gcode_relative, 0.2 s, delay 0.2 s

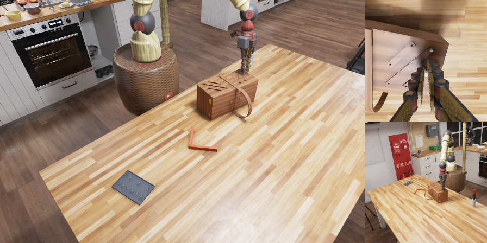R 483 304 948, 9 0 -100, -4 100 0, 6. Base. Camera 1090 -684 1587, -55 49 -67, 68 73 -2

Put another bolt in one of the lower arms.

G91 G1 X-0.1 Y-0.5 Z-1.2 A0.0 B0.0 C0.0 S0.4
